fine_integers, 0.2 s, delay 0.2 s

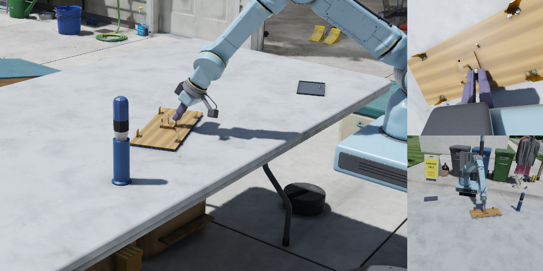R 624 335 40, 44 20 -88, 22 -97 -11, 6. Base. Camera -469 1702 680, 55 -75 -37, -80 -60 4
62410,33547,4036,-28848,-2816,-7007,563,0,0,0

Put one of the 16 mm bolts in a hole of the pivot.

62610,33659,3861,-28852,-2815,-7002,24,-1,-1,0
